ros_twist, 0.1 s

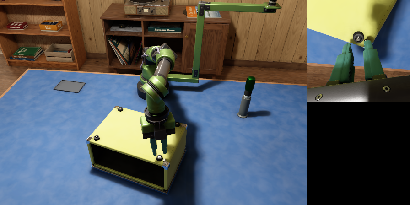R 582 100 198, 5 5 -100, -31 95 4, 20. Camera 1140 166 814, -78 -11 -61, -13 99 -1

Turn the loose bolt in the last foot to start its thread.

twist: {linear: {x: -0.008, y: 0.002, z: -0.029}, angular: {x: -0.25, y: 0.17, z: 0.09}}
gripper: {position: 0.000}
